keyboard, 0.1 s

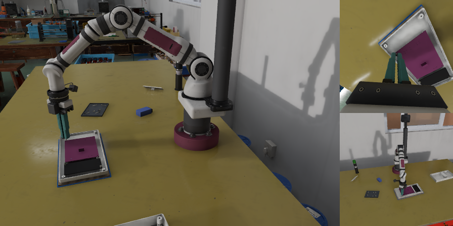R -379 497 919, 0 100 0, 91 0 -42, 5. Camera 1303, 0 41 91, 100 0 0

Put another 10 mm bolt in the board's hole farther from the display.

> f2 x5
